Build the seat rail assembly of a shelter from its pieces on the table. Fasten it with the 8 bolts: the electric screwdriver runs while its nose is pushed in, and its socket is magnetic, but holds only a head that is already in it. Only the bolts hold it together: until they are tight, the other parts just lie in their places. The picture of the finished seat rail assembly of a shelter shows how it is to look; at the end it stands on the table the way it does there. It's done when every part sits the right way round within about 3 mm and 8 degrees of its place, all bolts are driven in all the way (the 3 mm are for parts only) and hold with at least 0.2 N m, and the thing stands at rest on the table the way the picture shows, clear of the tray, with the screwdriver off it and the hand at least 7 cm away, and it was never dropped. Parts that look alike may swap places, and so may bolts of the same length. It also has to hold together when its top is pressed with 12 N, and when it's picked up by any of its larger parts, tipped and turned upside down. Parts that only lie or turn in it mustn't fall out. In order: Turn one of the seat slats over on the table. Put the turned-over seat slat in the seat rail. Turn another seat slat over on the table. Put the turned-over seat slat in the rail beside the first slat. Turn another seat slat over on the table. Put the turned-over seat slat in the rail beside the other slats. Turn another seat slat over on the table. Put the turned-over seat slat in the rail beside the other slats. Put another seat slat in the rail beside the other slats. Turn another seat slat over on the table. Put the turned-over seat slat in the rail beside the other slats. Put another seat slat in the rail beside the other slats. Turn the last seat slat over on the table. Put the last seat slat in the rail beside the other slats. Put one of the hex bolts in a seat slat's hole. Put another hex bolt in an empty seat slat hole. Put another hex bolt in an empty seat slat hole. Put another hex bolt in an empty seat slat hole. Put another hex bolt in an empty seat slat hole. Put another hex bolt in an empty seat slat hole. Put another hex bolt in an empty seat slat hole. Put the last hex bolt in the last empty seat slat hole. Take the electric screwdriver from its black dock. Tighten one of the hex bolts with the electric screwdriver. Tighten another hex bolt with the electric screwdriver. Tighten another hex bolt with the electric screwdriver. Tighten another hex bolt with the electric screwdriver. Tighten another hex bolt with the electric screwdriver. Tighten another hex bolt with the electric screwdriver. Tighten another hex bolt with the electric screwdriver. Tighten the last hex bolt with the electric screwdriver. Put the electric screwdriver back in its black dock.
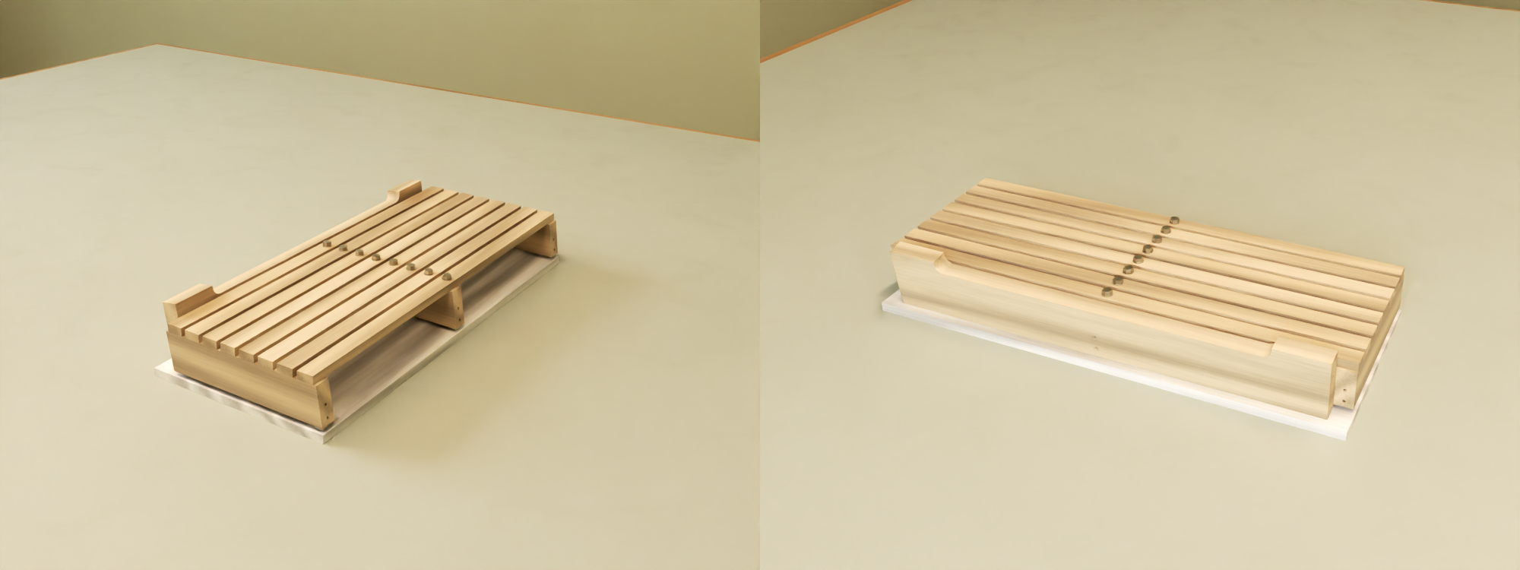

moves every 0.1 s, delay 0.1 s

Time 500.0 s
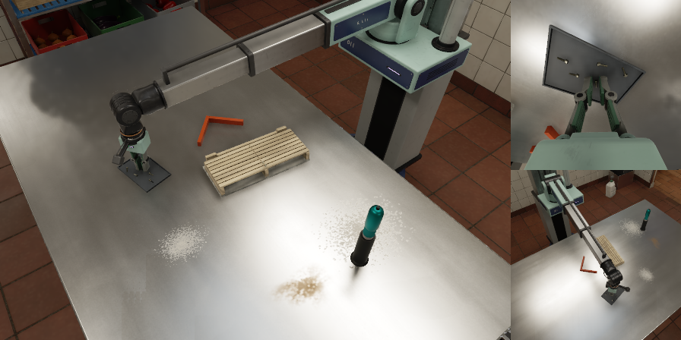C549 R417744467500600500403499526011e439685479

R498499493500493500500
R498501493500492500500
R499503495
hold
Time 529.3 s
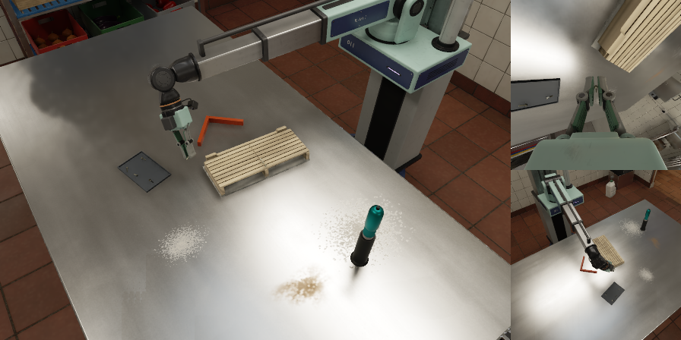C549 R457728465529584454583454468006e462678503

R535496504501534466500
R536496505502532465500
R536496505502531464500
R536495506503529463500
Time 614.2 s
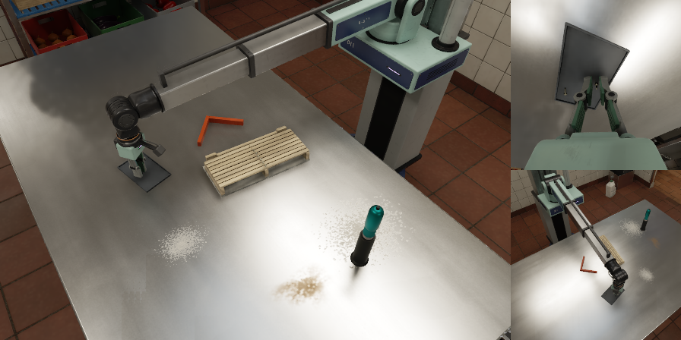C549 R416742459499600500467500406012e438683472

R499508499
R499506500
hold
hold
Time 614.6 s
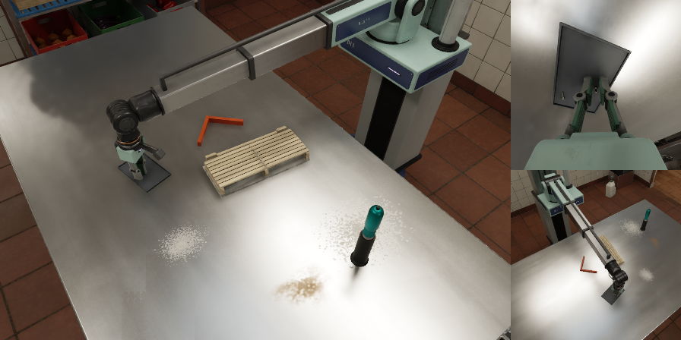C549 R416744459500600500466500406012e438685472

R500502500500500500494
R500502500500500500494
R500502500500500500489
hold
hold
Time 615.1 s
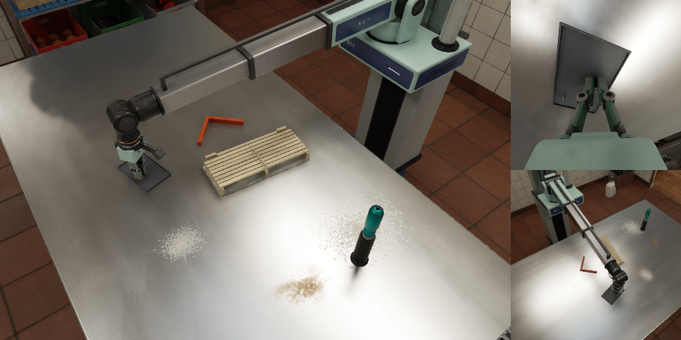C549 R416744459500600500466500406006e438685472

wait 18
R501498500
R502490500
R507479501
R516468505499501499500
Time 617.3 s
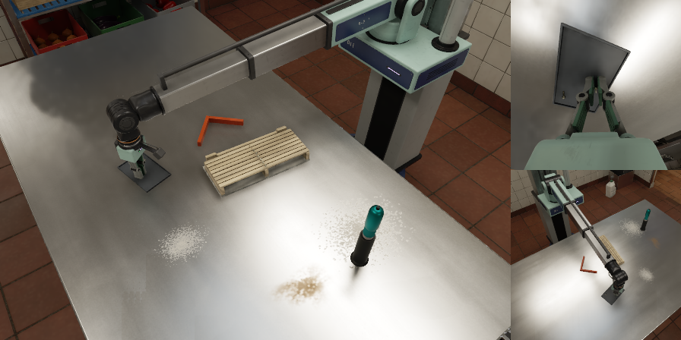C549 R417741459500600500466500406006e439682472

R528465509495503496500
R540471511486508489500
R550480513478512482500
R558485514475514478500
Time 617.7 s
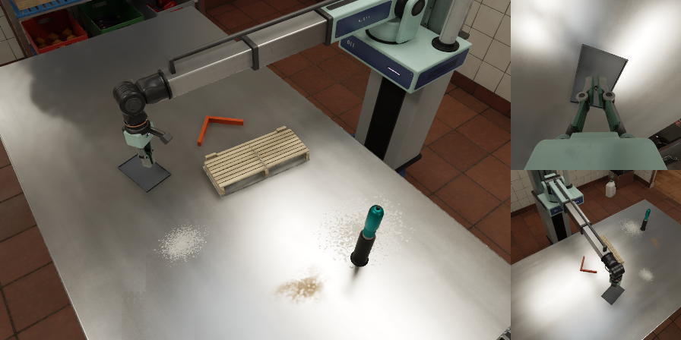C549 R426732462506599491461494408006e444675478

R563488516474514477500
R566490517476513477500
R567493518476513477500
R567493517477512476500
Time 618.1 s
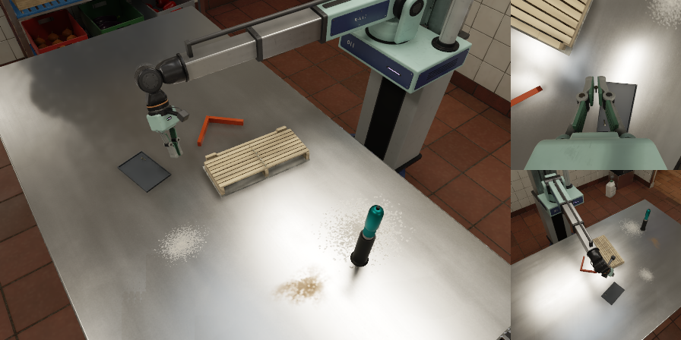C549 R450728468529586457441481421006e457678503

R568493516477512475500
R567491515477511475500
R567491516477511474500
R565490517477510473500
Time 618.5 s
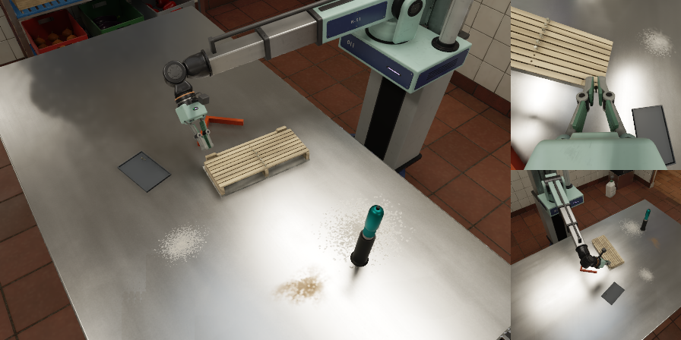C549 R471726473541564435428480434006e468685517

R562492518478510472500
R556494517478510471500
R548498515480509474500
R538507511486506482500
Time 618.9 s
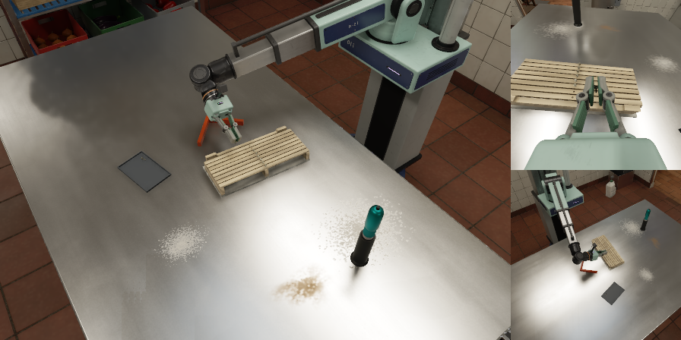C549 R494724479548526416414492449006e489702535

R527514508492503490500
R516517504
R507515502
R502509501
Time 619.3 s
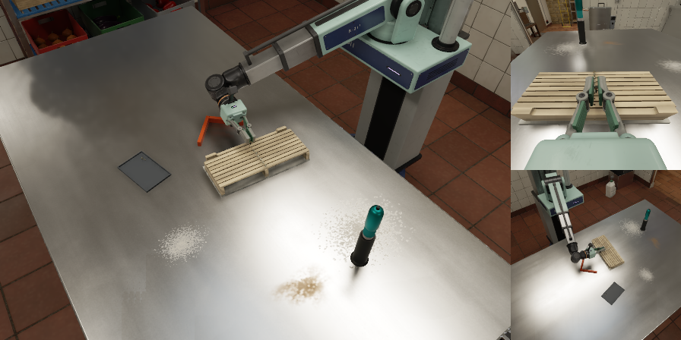C549 R501729481547515413412496452006e496711539

hold
hold
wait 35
R501502500
R501504500
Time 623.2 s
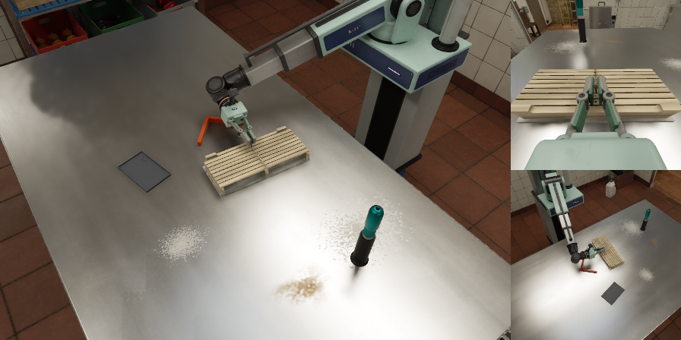C549 R501730481547515413412496452006e496712539

R501505499
R500506499
R500506499
R500505500
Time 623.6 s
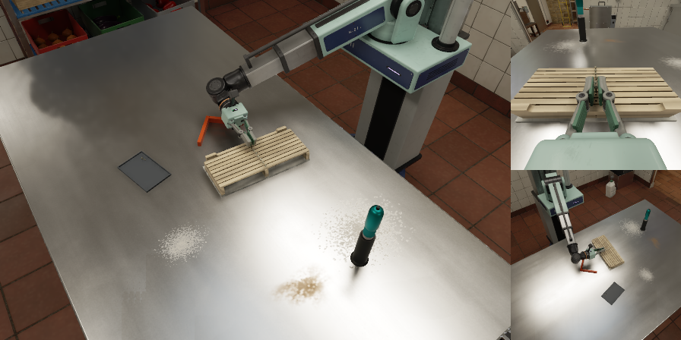C549 R501732481547515413412496452006e496714538

R500504500
R499503501
hold
hold
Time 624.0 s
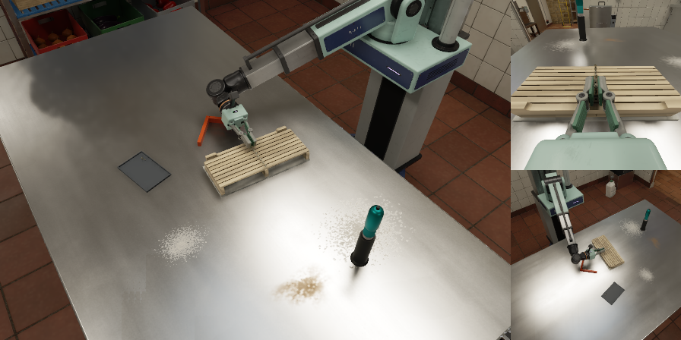C549 R501732481547515413412496452006e496715538

hold
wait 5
R500502501
R500502502
hold
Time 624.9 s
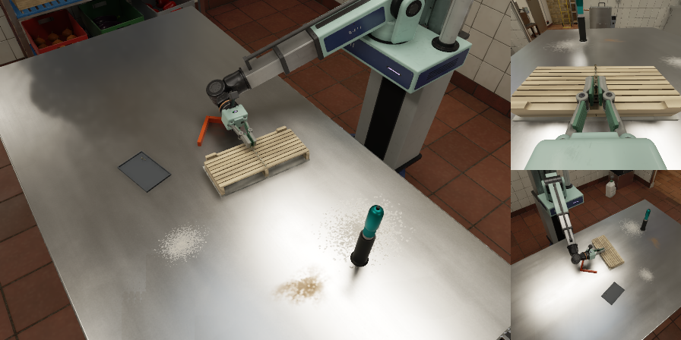C549 R501733481547515413412496452006e496715539

R500499500
hold
hold
hold
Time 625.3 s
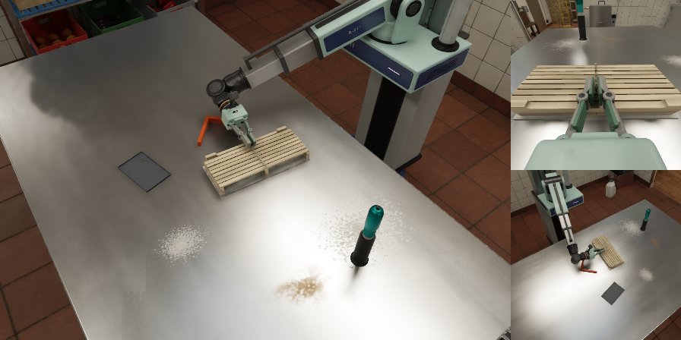C549 R501733481547515413412496452006e496715539

hold
hold
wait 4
R501502500
R501503499
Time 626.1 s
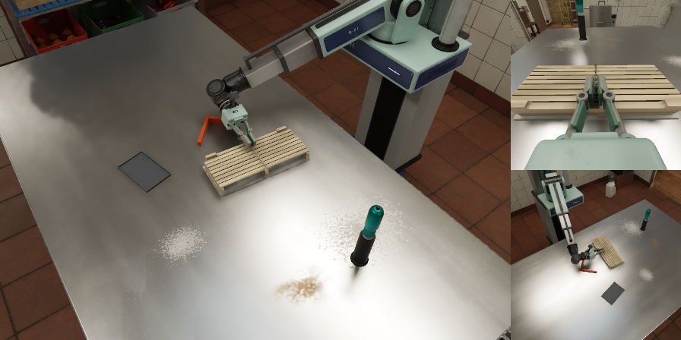C549 R501733481547515413412496452006e496715539

R501504499
R501504500
R500504500
R500503500500500500514
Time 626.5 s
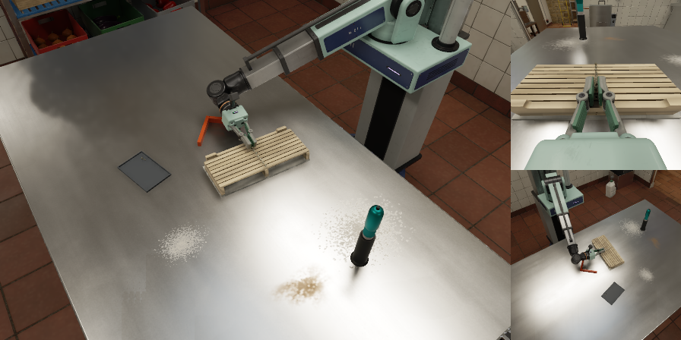C549 R501734481547515413412496452006e496716539

R500501500500500500507
R500501500
hold
hold
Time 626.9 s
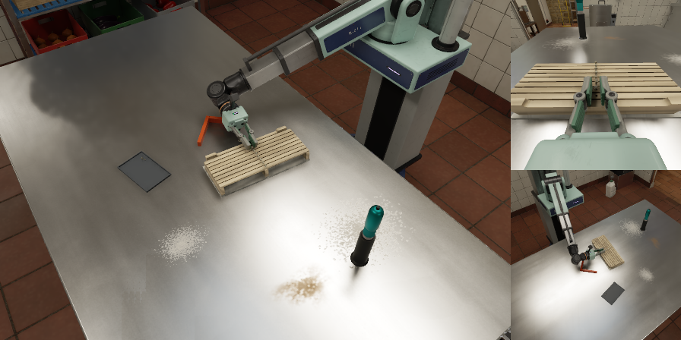C549 R501735481547515413412496452014e496716539

R500496500
R501492499
R501490499
R500490500
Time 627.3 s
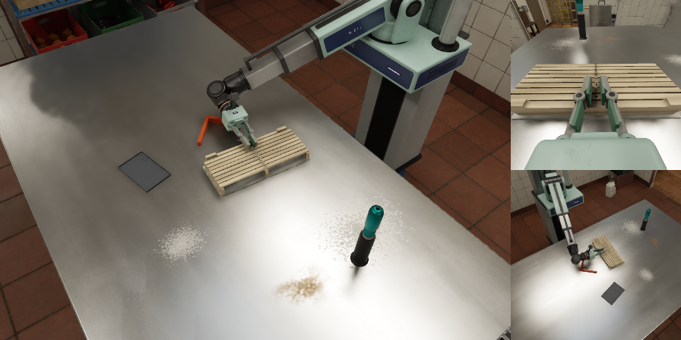C549 R501733481547515413412496452013e497714538

hold
hold
hold
hold
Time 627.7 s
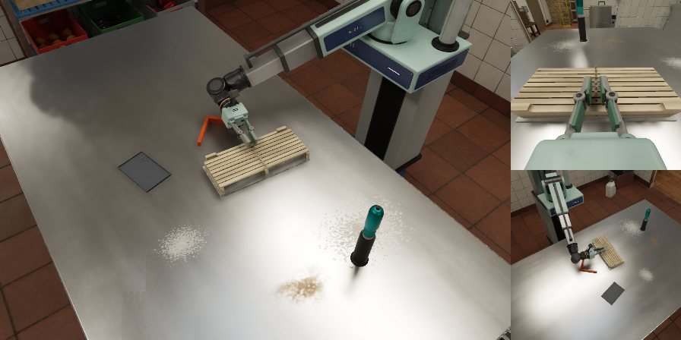C549 R501731481547515413412496452013e496713539

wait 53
R500499500
R498492499
R495484498
R489481498499498508500
R483484499498496518500
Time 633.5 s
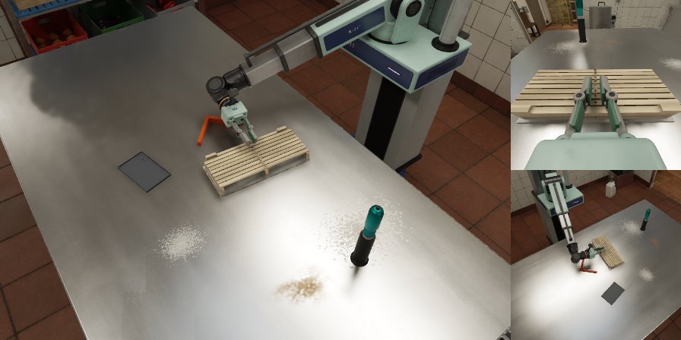C549 R500728481547516413412496452013e495709538

R477492499496493530500
R474499499495490538500
R469503498494486544500
R466505498494484546500
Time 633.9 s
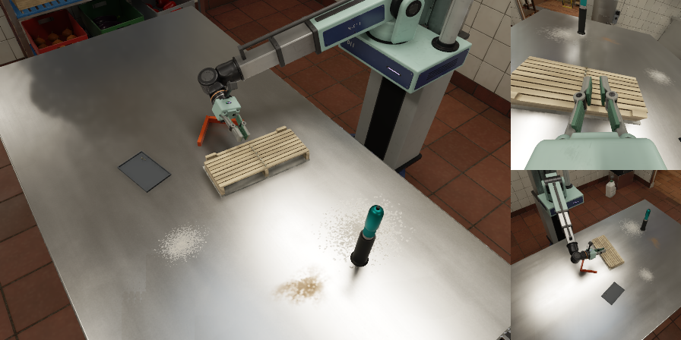C549 R494725481547526416421470447013e490703537

R463506498495481545500
R462505499495480545500
R462506499496477544500
R463506499496476543500
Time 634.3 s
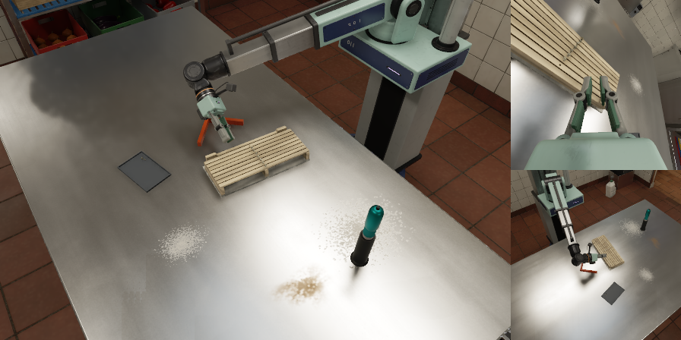C549 R480727480544548424467431436013e477693531

R463506498496473541500
R463506498497472540500
R463506498498469539500
R463506498498468538500
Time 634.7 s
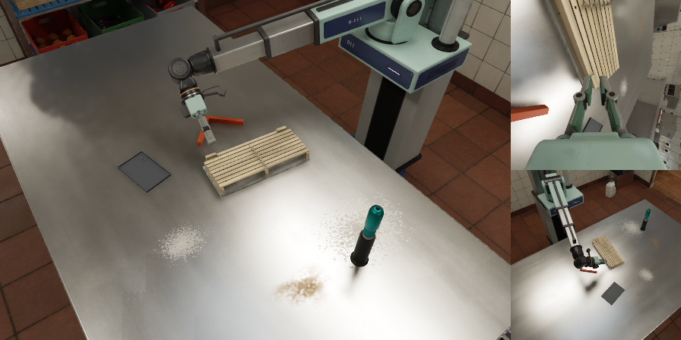C549 R467729479539566435523425438013e467687524

R462506498499466536500
R461507498500465535500
R461505499501463533500
R462504499502462532500
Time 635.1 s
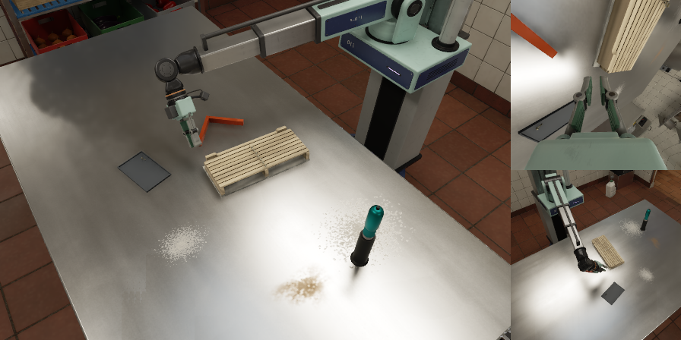C549 R456730478532578447568442455013e461683518

R462504499503460529500
R462505499504459528500
R461505498505458526500
R461504497506457524500
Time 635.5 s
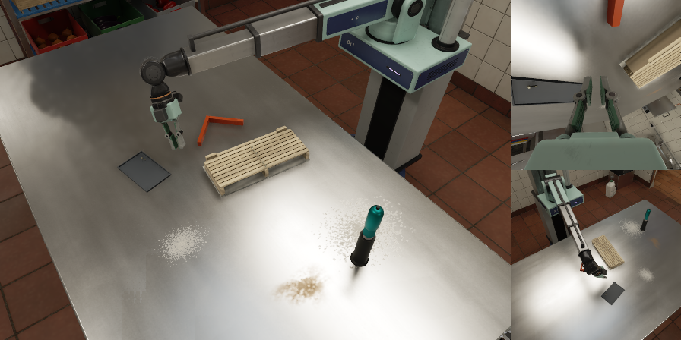C549 R442732478522591465597476499013e451678508

R461505496507456522500
R461506496508455520500
R462506496509456518500
R463505497510457516503
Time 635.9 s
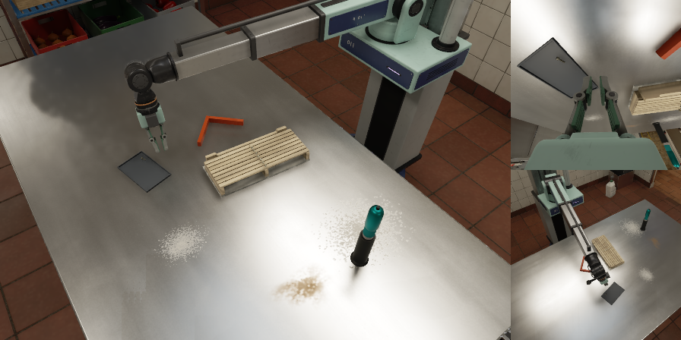C549 R429734477512598481588498548013e443677497

R468504498510461513500
R473503499509467510500
R480502499507474507496
R486501499506482505500
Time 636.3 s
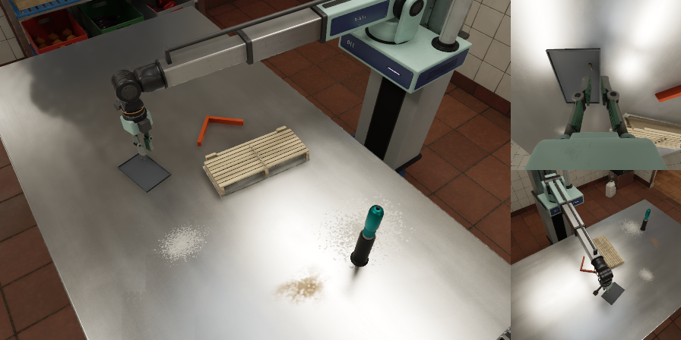C549 R418735476502600496559502581017e438677490

R492501499504489503500
hold
R499500500
hold
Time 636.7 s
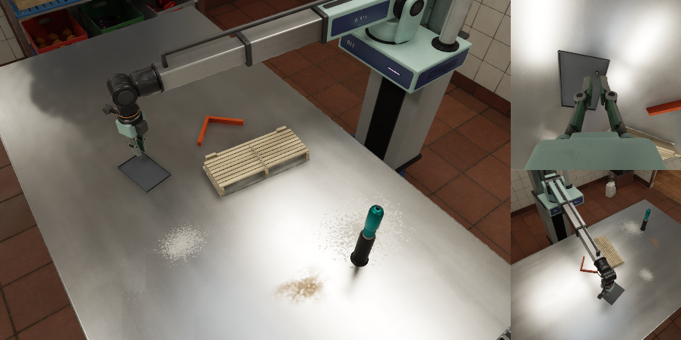C549 R415735476499600500548500588012e437677488

hold
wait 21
R500500500500501500504
R500503500500506500500
R501506501500513500500
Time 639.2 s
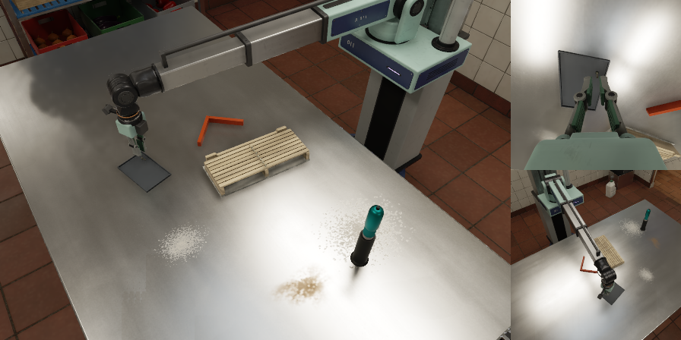C549 R415735476499600500549500587013e437677488

R502512501500517500497
R502516501500519500500
R502517500500514500500
R501515500
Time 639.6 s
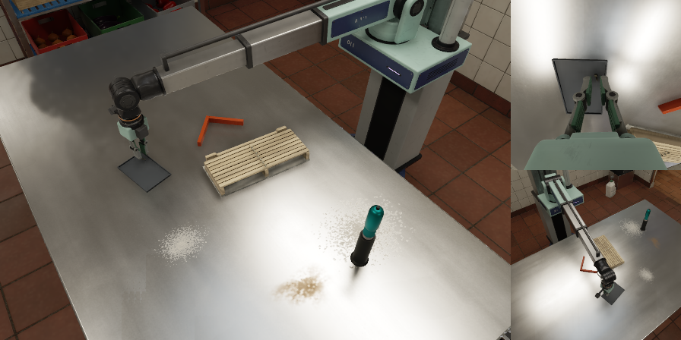C549 R416740476499600500566500576014e438681488

R499511499
R498508498
R496505496
R496502495
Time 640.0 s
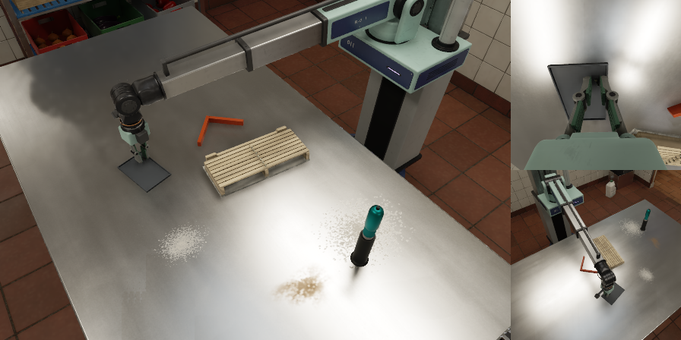C549 R416743476499600500567500574014e437684488

R496498496
R497495498500499500500
R498491500500495500500
R498488501500488500503
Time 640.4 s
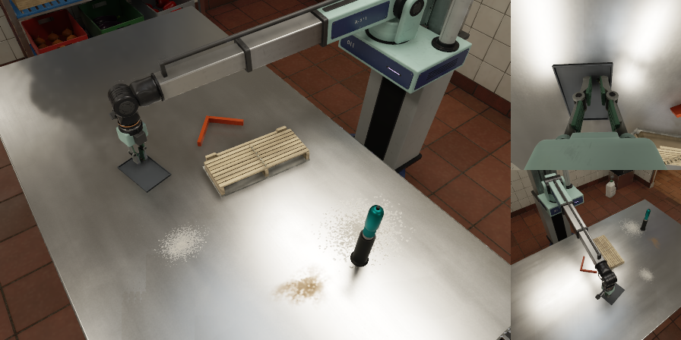C549 R414743475499600500567500574014e436684486

R497487502500479500500
R495487502500471500500
R494488502500468500496
R494489501500470500500
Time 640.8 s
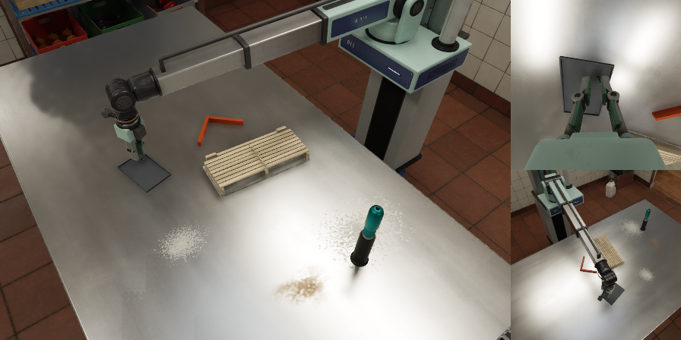C549 R413738475499600500546500589017e435680487

R496492501500476500500
R498495500500483500500
R499497500500490500500
hold
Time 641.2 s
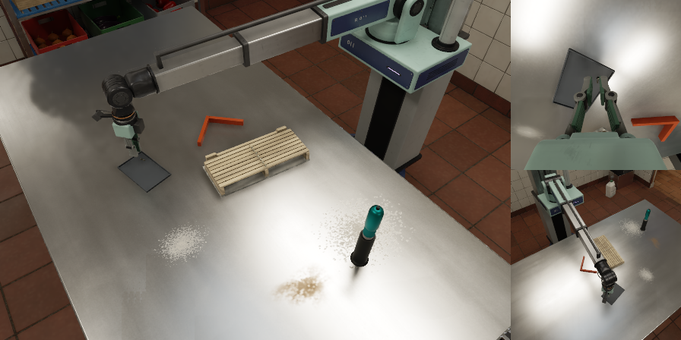C549 R412736476499600500520500598012e434677487

hold
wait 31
R500502501500501500500
R501506501500506500500
R501510502500510500500
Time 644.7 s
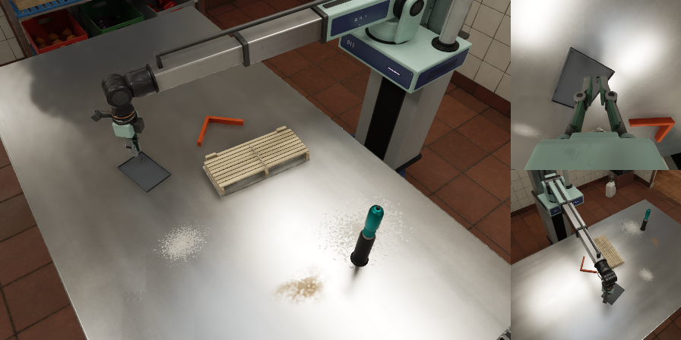C549 R412736476499600500519500598012e434678487

R501513502500512500500
R501514503500511500500
R501514503500509500500
R500512502500507500500
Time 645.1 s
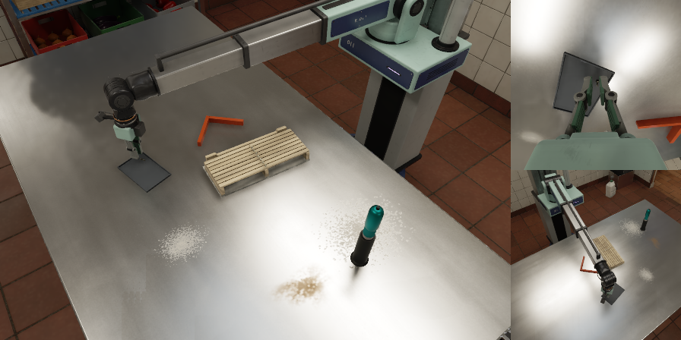C549 R412739476499600500530500595012e434681488

R500510501500505500500
R500509500
R500507500
R501505500
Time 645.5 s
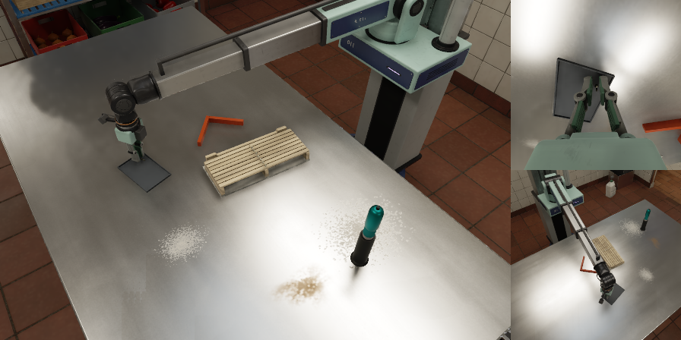C549 R412743477499600500537500593012e434684488

hold
hold
R500502500500500500494
R500502500500500500494
